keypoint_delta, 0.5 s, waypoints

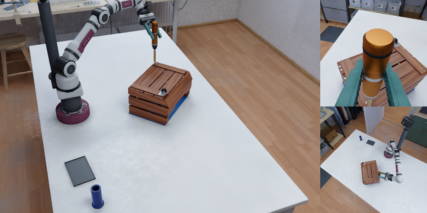R -7 805 1648, 43 47 -77, -87 0 -49, 31. Camera 1144, 1 61 79, 100 -2 0

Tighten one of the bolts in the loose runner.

R501504500471501485525501515
